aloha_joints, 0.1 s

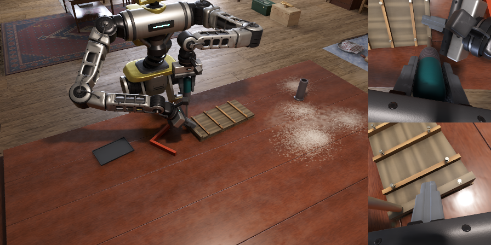R joints 50 38 -80 106 71 -40 -23, 387 16 45, 10 71 -70, 99 -14 0, 0. L joints 88 18 -83 112 90 -97 83, 341 9 207, 0 0 -100, -18 -98 0, 34. Torso joints 397. Base. Camera 1241 -427 880, -69 32 -65, 43 90 -1
[1.529, 0.316, -1.445, 1.947, 1.576, -1.689, 1.449, 0.31, 0.865, 0.656, -1.398, 1.851, 1.244, -0.703, -0.397, 0.00, 0.397, 0.000, 0.000, 0.000]

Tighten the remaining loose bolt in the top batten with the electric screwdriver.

[1.522, 0.316, -1.451, 1.946, 1.569, -1.684, 1.446, 0.00, 0.863, 0.652, -1.403, 1.842, 1.242, -0.709, -0.396, 0.00, 0.396, 0.000, 0.000, 0.000]
